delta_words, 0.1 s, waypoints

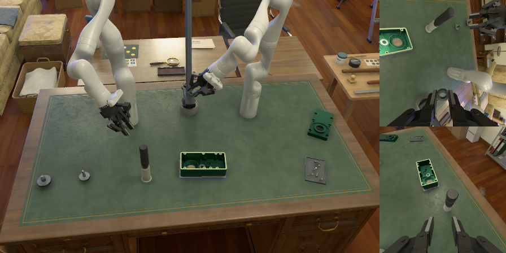R -239 1065 1040, 52 84 -17, -32 0 -95, 34. L 43 983 1193, -58 80 15, -77 -60 20, 21. Camera 1349, 2 71 70, 100 -2 0

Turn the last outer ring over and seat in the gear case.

R left 28 up 3 near 24 tipaway 6 tipleft 17 L right 28 down 84 near 43 tipnear 4 ccw 1 tipright 14 close 5
